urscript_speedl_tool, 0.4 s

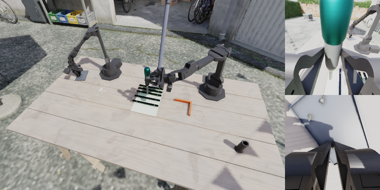R -640 906 1112, 1 100 0, 91 0 -42, 6. L 9 593 685, -95 26 17, 17 0 99, 29. Camera 1683, -2 73 68, 100 3 0

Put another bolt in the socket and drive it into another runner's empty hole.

speedl(in_tool([0.001, 0.003, 0.003, 0.00, 0.00, 0.00]), a=5) # right
rq_move(174) # right
speedl(in_tool([0.000, 0.000, 0.000, 0.00, 0.00, 0.00]), a=5) # left
rq_move(182) # left
